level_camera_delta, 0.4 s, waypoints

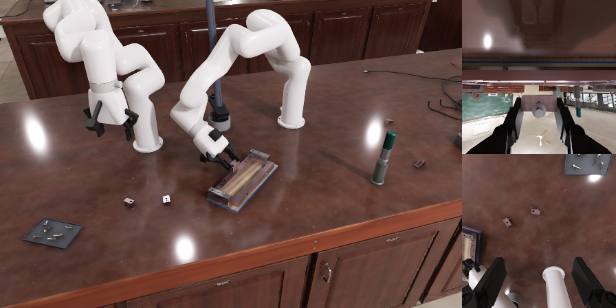R -354 567 912, 0 100 0, -97 0 24, 89. L -7 766 1040, 71 53 -45, 54 0 84, 45. Camera 839, 0 58 82, 100 0 0

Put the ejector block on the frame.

R500500500 L500510500500501499490
